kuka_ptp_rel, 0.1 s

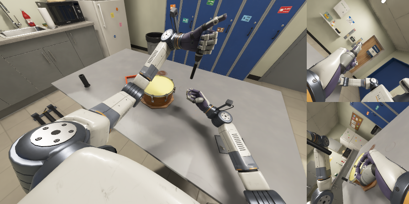R joints 37 12 -43 77 124 -34 8, 576 118 167, -33 93 15, 94 33 1, 0, tips 18 41 105, 19 54 107, 7 45 63, -10 43 56, -22 42 51. L joints 62 18 -18 71 134 -88 34, 524 84 453, -83 -54 11, -55 82 -17, 0, tips 66 -95 80, 22 -40 73, 5 -39 71, -11 -36 69, -28 -40 71. Torso joints 614. Base. Head 32 48. Camera 117 42 564, 57 36 -74, 54 -84 0

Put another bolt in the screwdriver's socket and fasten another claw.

R: GRIP(0.2)
L: PTP_REL {A1 -2.36, A2 0.23, A3 0.50, A4 0.89, A5 -0.43, A6 0.66, A7 -1.43}
